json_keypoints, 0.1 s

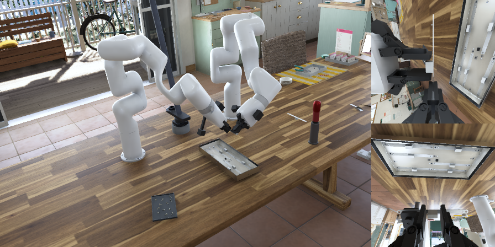R 413 -19 196, 1 57 -82, -100 1 0, 27. L 459 19 188, 0 -84 -55, 0 55 -84, 0. Camera 1476 -857 920, -76 46 -46, 55 83 -8
{"right": {"points": [412.5, -87.2, 294.6, 436.6, -18.8, 196.2, 389.7, -18.5, 196.1]}, "left": {"points": [458.7, 119.4, 253.2, 458.9, 24.3, 179.4, 458.8, 13.3, 196.3]}}

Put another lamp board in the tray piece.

{"right": {"points": [412.6, -87.9, 295.3, 428.5, -19.2, 197.0, 398.2, -18.9, 197.0]}, "left": {"points": [458.7, 119.3, 253.3, 458.8, 24.1, 179.5, 458.8, 13.2, 196.3]}}
